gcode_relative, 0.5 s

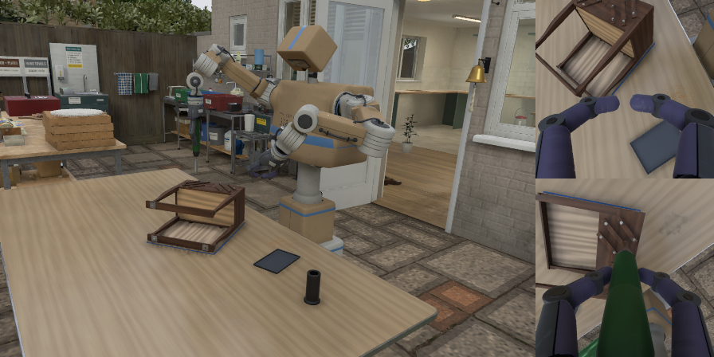R 424 -219 337, -1 0 -100, -70 -71 0, 23, tips 0 -20 145, 0 20 146. L 384 177 280, 0 -71 -71, -97 18 -18, 10, tips 0 14 130, 0 -13 130. Base. Camera 1124 1257 654, -56 -78 -28, -82 57 4

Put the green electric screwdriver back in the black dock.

T1 G91 G1 X0.6 Y-1.2 Z-0.5 A0.1 B0.0 C0.0 S8.1
T2 G91 G1 X0.4 Y-1.2 Z0.1 A0.2 B0.0 C0.0 S10.1
M100 (base) 0.3 49.4 6.4
